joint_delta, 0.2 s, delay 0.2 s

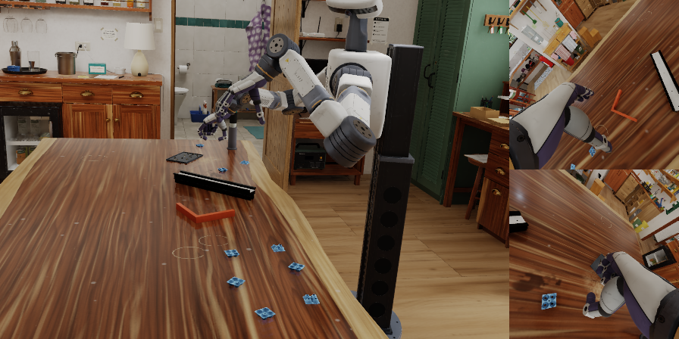R joints 46 47 -54 115 34 -81 55, 548 -195 104, -1 0 -100, 100 0 -1, 26, tips 16 18 107, 16 75 108, 6 43 75, -10 40 66, -22 39 60. L joints 5 72 30 139 77 -99 38, 381 356 306, 0 0 -100, -100 0 0, 96, tips 15 12 123, 21 -106 124, 4 -106 125, -13 -107 122, -28 -104 102. Torso joints 661. Base. Camera 229 1787 574, 7 -96 -28, -99 -9 5

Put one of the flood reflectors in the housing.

R432521486475451587501499t500500500i500500500m500500500r500500500l500500500 L500500500500500500500500 B500500500
